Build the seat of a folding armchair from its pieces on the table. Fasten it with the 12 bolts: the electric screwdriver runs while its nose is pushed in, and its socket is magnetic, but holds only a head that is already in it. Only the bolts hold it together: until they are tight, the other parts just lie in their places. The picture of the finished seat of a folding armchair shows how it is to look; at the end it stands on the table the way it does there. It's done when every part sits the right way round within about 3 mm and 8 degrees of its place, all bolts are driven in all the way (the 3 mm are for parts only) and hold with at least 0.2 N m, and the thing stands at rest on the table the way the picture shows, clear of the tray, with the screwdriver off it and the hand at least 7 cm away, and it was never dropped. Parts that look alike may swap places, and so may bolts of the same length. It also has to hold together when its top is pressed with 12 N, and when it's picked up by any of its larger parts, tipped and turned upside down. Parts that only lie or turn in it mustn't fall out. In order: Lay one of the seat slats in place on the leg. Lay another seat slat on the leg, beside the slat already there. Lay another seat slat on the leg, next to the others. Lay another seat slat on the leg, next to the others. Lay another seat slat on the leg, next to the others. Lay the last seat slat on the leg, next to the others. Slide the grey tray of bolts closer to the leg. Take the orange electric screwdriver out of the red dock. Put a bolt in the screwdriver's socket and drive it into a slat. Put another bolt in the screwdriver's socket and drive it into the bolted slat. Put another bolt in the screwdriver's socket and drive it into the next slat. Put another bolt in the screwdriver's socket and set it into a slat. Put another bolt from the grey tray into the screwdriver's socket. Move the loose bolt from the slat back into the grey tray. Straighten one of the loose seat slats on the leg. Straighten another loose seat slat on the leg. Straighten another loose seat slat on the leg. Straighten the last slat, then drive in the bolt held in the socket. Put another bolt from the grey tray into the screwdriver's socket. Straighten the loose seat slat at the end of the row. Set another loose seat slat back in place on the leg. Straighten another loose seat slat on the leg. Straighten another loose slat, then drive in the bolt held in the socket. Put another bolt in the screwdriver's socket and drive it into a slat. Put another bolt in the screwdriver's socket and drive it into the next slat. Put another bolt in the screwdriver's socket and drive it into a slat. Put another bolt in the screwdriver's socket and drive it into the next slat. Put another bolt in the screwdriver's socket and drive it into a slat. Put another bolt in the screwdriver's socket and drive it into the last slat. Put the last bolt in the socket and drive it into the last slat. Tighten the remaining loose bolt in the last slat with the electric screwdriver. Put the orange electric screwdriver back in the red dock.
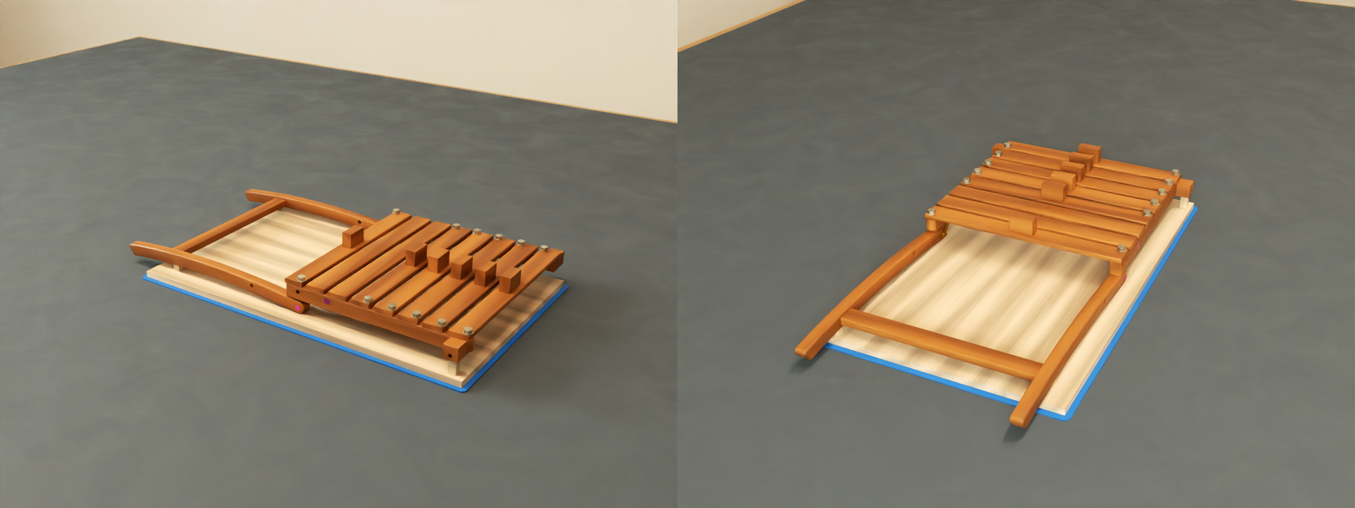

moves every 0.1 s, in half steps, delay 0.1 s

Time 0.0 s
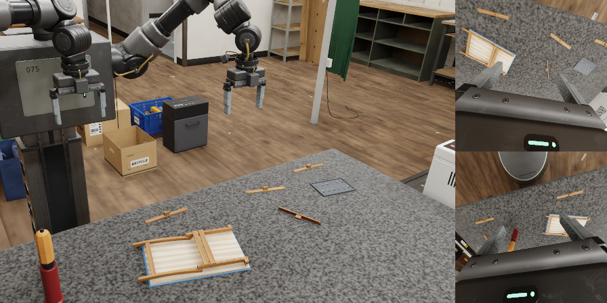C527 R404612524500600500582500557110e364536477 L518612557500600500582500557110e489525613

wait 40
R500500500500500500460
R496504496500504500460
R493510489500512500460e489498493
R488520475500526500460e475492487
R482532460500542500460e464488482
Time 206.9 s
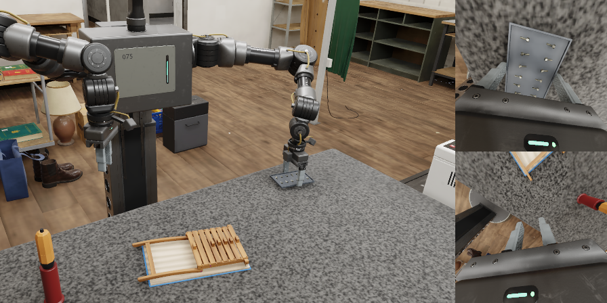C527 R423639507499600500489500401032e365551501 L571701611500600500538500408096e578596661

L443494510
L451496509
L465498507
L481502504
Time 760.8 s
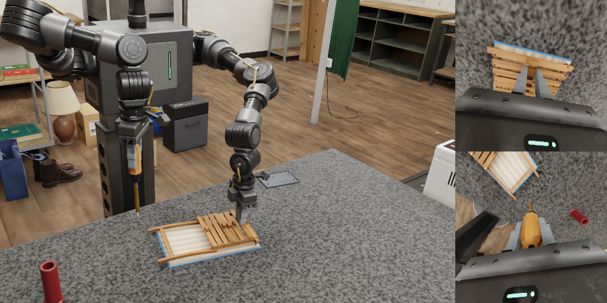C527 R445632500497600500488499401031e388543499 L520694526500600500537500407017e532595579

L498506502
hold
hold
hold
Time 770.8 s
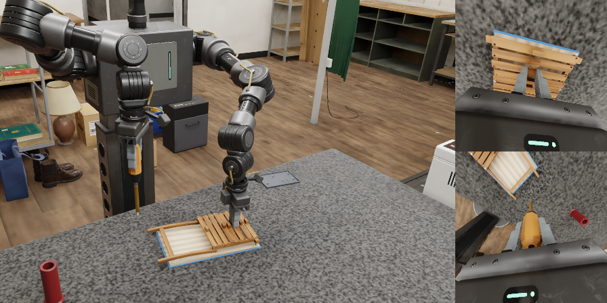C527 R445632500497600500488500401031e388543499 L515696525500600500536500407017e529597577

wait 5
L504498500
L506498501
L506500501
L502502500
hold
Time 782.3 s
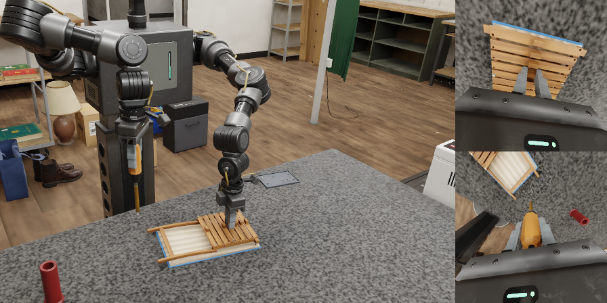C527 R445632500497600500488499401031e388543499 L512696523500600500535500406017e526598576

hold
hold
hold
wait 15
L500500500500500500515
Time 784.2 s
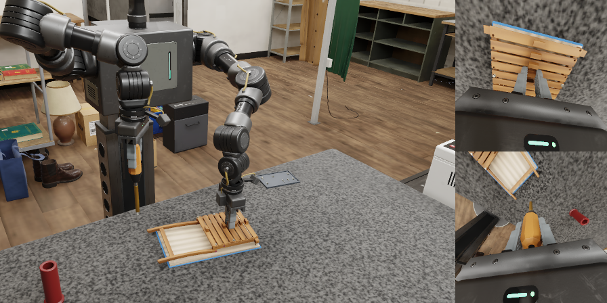C527 R445632500497600500488499401031e388543499 L512696523500600500535500406017e526598576

hold
hold
hold
hold
L500492502
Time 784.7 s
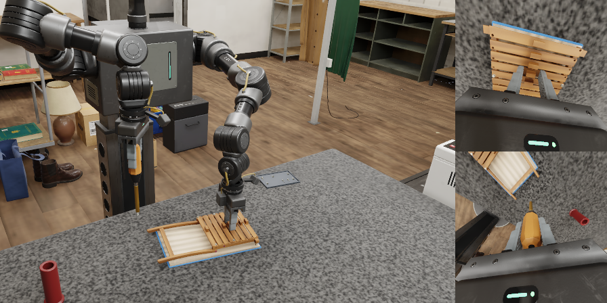C527 R445632500497600500488500401031e388543499 L512696523500600500535500406032e526598576

L500482502
L500472500
L500468500
L500474500e504476500
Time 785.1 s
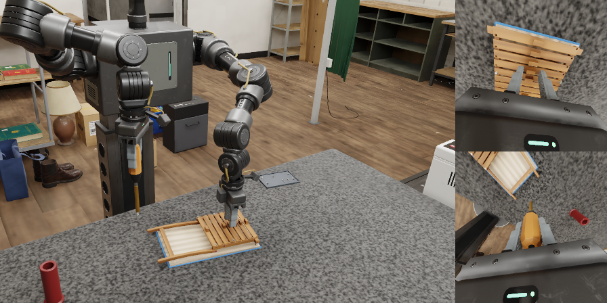C527 R445632500497600500488500401031e388543499 L512692523500600500535500406032e527596576

L500486502
hold
hold
hold
hold
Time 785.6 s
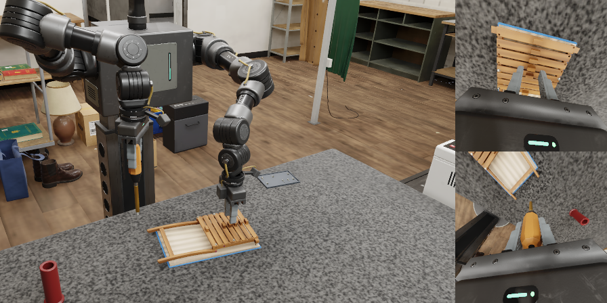C527 R445632500497600500488500401031e388544499 L512690523500600500535500406032e528593576

hold
hold
hold
hold
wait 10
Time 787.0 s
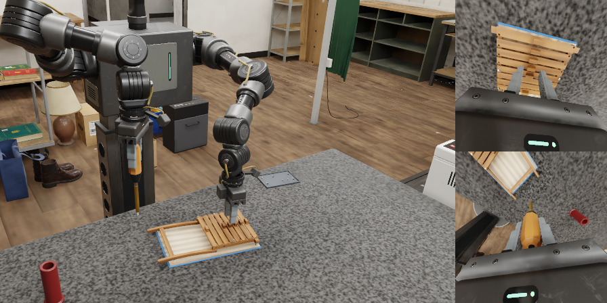C527 R445632500497600500488500401031e388544499 L512690523500600500535500406032e527593576

hold
hold
hold
hold
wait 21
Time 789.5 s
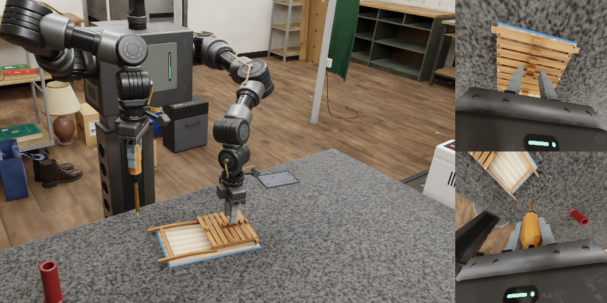C527 R445632500497600500488500401031e388544499 L512690523500600500535500406032e528593576

hold
hold
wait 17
L503494506500502500500
L511486513500506500495
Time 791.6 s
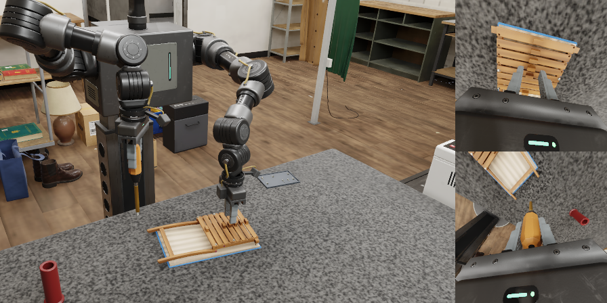C527 R445632500497600500488500401031e388544499 L512690524500600500535500406032e528592576

L519480526500520500500
L526480537500534500495
L531488547500552500495
L533496554500562500495
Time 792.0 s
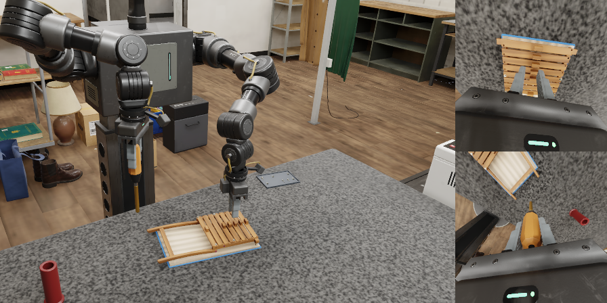C527 R445632500497600500488500401031e388544499 L516686529500600500519500402022e536587581

L534500558500570500495
L534500558500572500495e543468534
L533500556500572500495
L533500554502572500495
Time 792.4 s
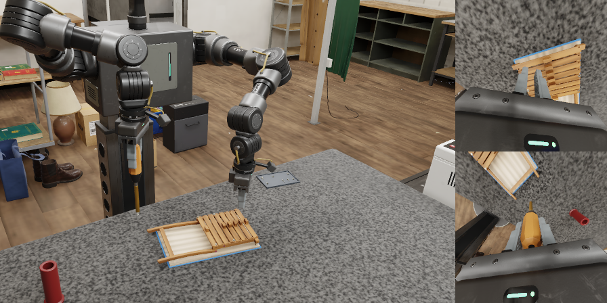C527 R445632500497600500488500401031e388543499 L522686539500600500477500403014e543583586

L535502556502572500500
L535500556500572502500e544494545
L537500556500572502500
L537500556500572500500e543504549
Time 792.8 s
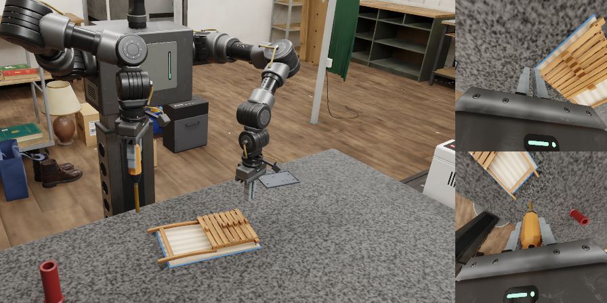C527 R445632500497600500488500401031e388543499 L528686550500600500433500426009e550579594

L535500552500572500500
L535500550500572500500e541510550
L534500546500568500500
L528502543500560500500
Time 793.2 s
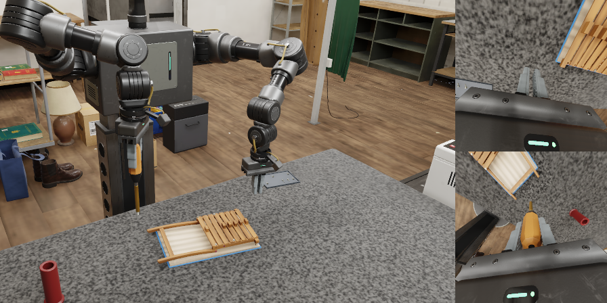C527 R445631500497600500488499401031e388542499 L537686561500600500404500473009e560580606

L521502534500546500500e517500528
L514500522500530500500
L507500511500516500500e509508513
Re500502502
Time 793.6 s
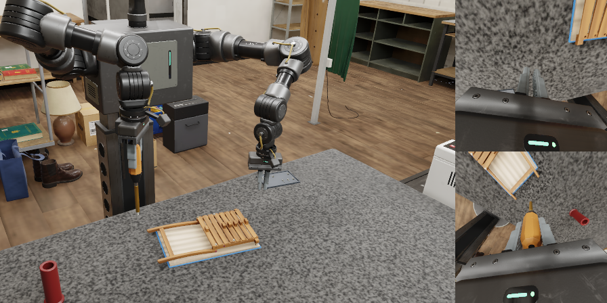C527 R445632500497600500488499401031e388543499 L540687567500600500400500501009e563580611

hold
hold
hold
hold
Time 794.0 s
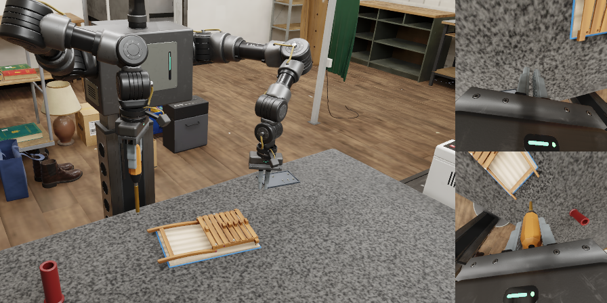C527 R445632500497600500488500401031e388543499 L541687567500600500400500502009e564581611

L500500502 B500500503
R510498503500498500500 L503500508500498500500 B500500512
R527498507500494500500 L514500525500494500500 B500500528
R551498513500490500500 L525500547500490500500 B500500544
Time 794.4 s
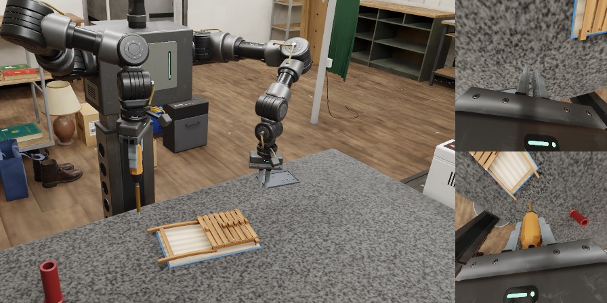C527 R449632500498600500491500400031e396543498 L542687571500600500400500499009e565581619

R566496521500486500500 L532500562500486500500 B500500556
R564496527498486500500 L526502563500486500500 B500500564
R548496523498490500500 L515500552500490500500e514494544 B500500568
R526496517500494500500 L505498533500494500500 B500500566
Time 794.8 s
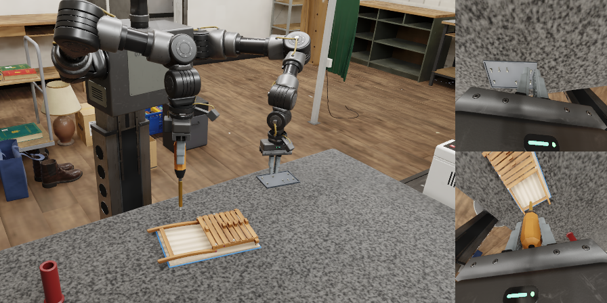C527 R479632511497600499514500401031e423543500 L554687601500600500403500476009e569581648

B500500562
R490500495500500500500 L497500494500502500500 B500500553
R478498484500506500500 L497500474500506500500 B500500541
R465498472500510500500 L496498455500508500500 B500500526
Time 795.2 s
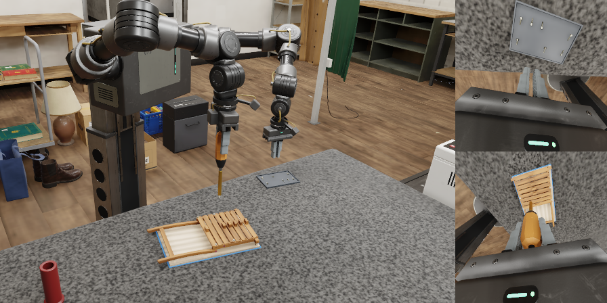C527 R504632527497600499535500406031e452543505 L558687631500600500410500457009e564580679

R452498461500512498500 L494498439502512500500
R446498456500512498500 L493498433502514500500
R451498463502512500500 L494498441500512498500
R470498479 L496498463
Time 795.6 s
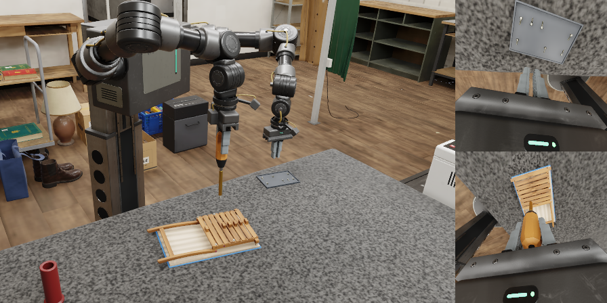C527 R500632523498600499531499405031e447544498 L558687625499600500408500460009e561581673

R486496495500504502500 L499500486498502500500
R498496504
hold
hold
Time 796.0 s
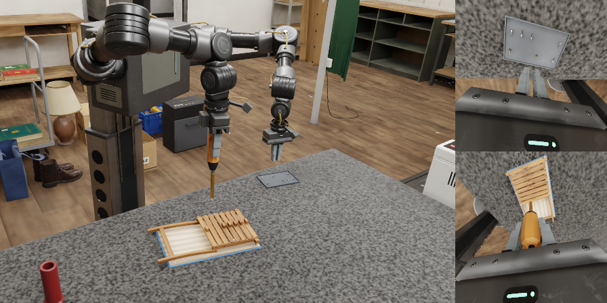C527 R497632521497600499529500404031e445544497 L557687622500600500408500462009e561581671

hold
hold
hold
hold
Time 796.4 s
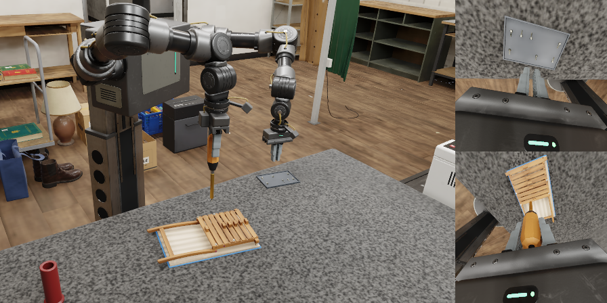C527 R497632521497600499529500404031e445544497 L557687621500600500408500462009e561581671

hold
R502502496
R511508493500498500500
R526518484
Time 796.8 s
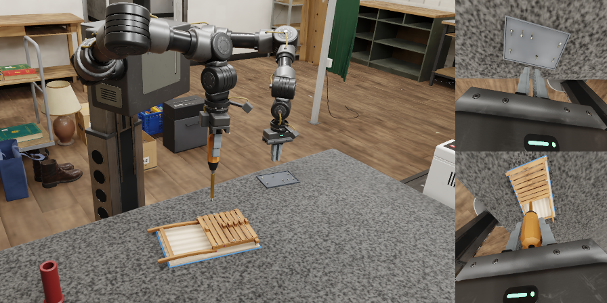C527 R497632521497600499529500404031e446544497 L557687621500600500408500462009e561581671

R543528476500496500500
R556538465500494500500
R565546458498492500500
R565548458498492500500
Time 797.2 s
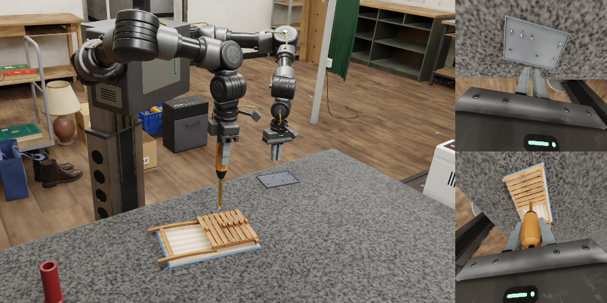C527 R506639516497600499532501405031e454550500 L557687621500600500408500462009e561581671

R558546466498494498500
R543540476498496498500
R522536486
R509532495
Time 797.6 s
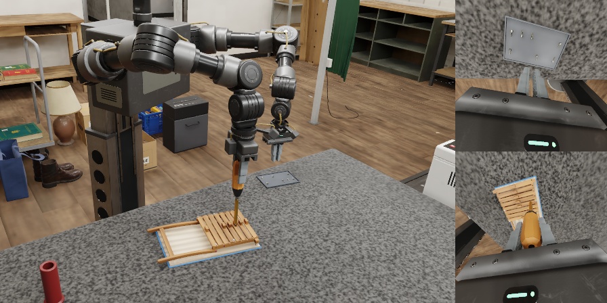C527 R517648509497600498535500406031e462557503 L557687621500600500408500462009e561581671

R500530498
R500520500
hold
hold
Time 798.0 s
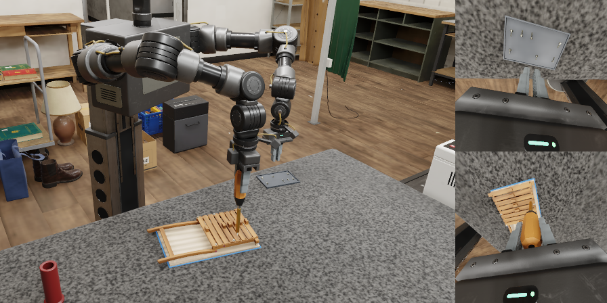C527 R517654509497600498535499407031e463560502 L557687621500600500408500462009e561581671

hold
hold
hold
hold
hold
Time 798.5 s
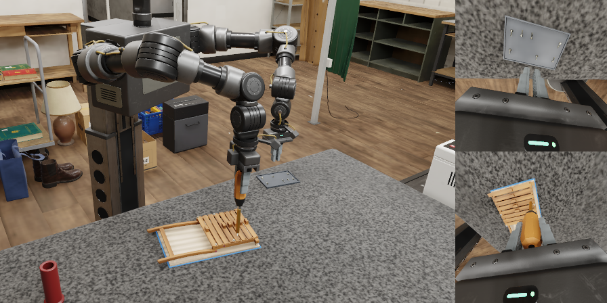C527 R517654509497600498535499407031e463560502 L557687621500600500408500462009e561581671

hold
hold
hold
hold
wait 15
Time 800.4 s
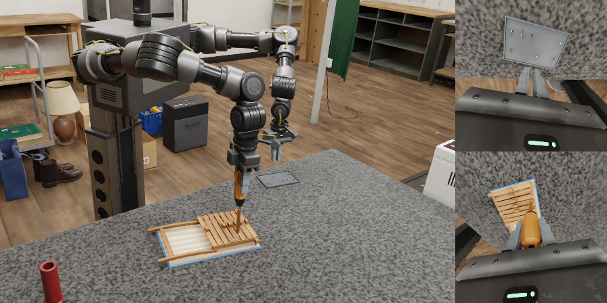C527 R517654509497600498535499407031e463560502 L557687621500600500408500462009e561581671

hold
hold
hold
hold
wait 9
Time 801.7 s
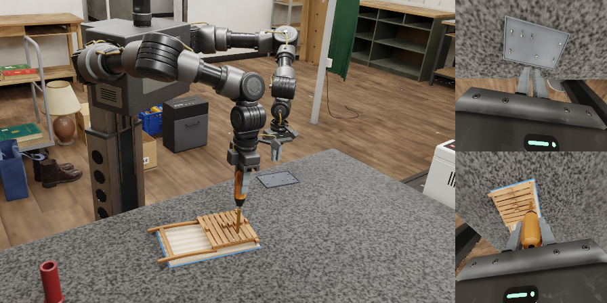C527 R517654509497600498535499407031e463560502 L557687621500600500408500462009e561581671

hold
hold
hold
hold
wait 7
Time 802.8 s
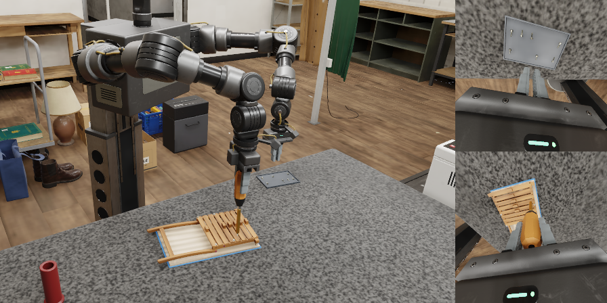C527 R517654509497600498535499407031e463560502 L557687621500600500408500462009e561581671

hold
hold
hold
hold
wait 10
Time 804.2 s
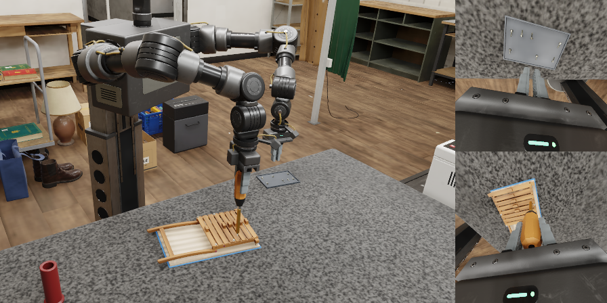C527 R517654509497600498535499407031e463560502 L557687621500600500408500462009e561581671

hold
hold
hold
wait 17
R500500498 L502496496500498500500
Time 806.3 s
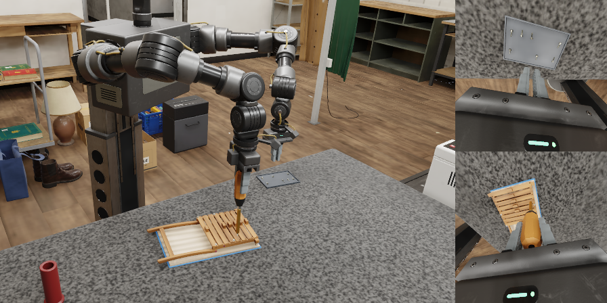C527 R517654509497600498535499407031e463560502 L557687621500600500408500462009e561581671

R505502492 L507490491500492500500
R507504489 L514484485500480500503
R509504489 L518480482500464500503
R507506493 L518486484500450500496
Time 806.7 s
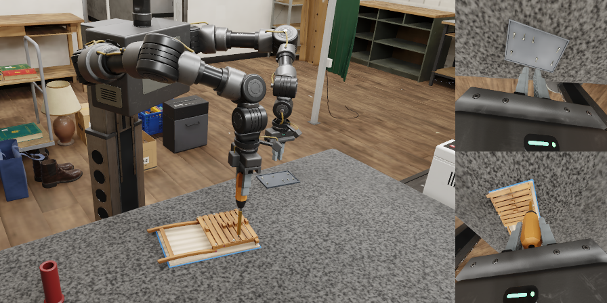C527 R519655507497600498535499406031e464561503 L560684619500600500413500450012e561580670

R502504496 L513496489500436500500
R500502500 L509506495500428500500
R498498502 L507508495500426500500
L509510495500426500500
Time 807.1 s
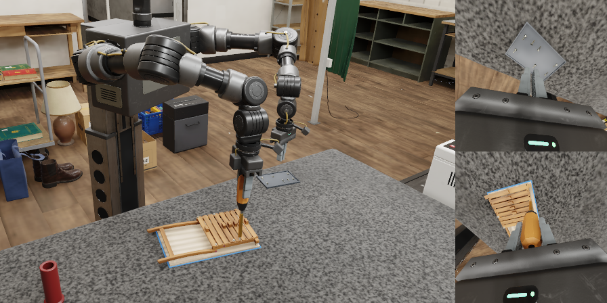C527 R519656507497600498535499407031e464562503 L562684617500600499446499416005e561583670

R498498500 L509512495500426500500e500518496
R498498498 L509514495500426500500
R500498496 L505512492500428500500
L505512494500428500500
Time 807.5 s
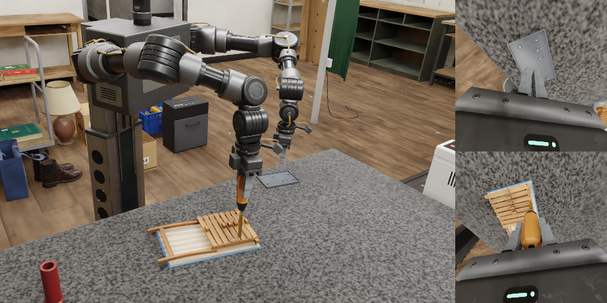C527 R519656506497600498535499406031e464562503 L564687616500600500494500400005e561588669

R502498500 L507508495500426500500
R502498504 L506510497500426500500
R499498506 L507510495500426498500
L505508494500426498500e499516494
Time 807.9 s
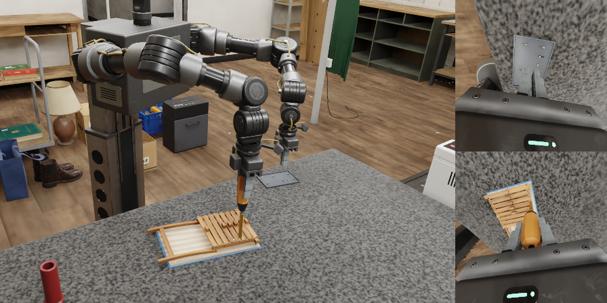C527 R519656507497600498535499407031e464562503 L565689615500600499543500410005e561592669

R496498502 L505508494500426500500
L505510494500426500500
R498496498 L507510495500426500500
R500498498 L507510495500426500500
